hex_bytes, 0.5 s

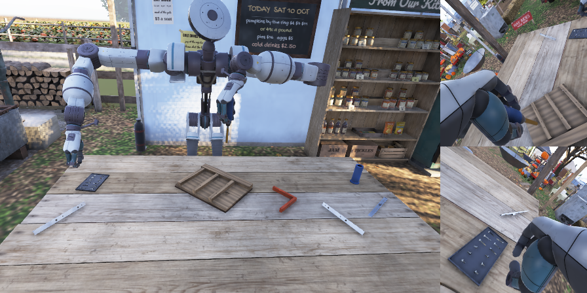R -670 666 1112, 0 100 0, 8 0 -100, 2, tips 24 42 133, 27 74 136, 9 55 93. L 56 383 1102, 16 99 3, 55 -12 83, 22, tips 21 -31 153, 33 -74 154, 9 -71 155. Base. Camera 750, 2 43 90, 100 -5 0

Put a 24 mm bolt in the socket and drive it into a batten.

800800800800800800FCD800800800800800800800800800C5E43B80A86779B9E7F0C800800800800800800800800800800800800
